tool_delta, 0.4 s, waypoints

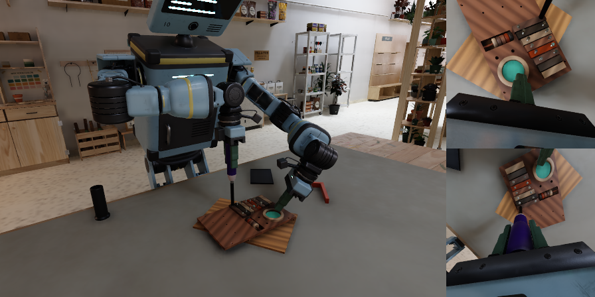R 16 286 730, 1 100 0, 38 -1 -92, 35. L 162 428 693, -53 85 6, 12 0 99, 0. Base. Camera 472, -1 31 95, 100 3 0

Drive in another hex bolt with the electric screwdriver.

R500500505500500500486 L495502508499499499501 B500500500
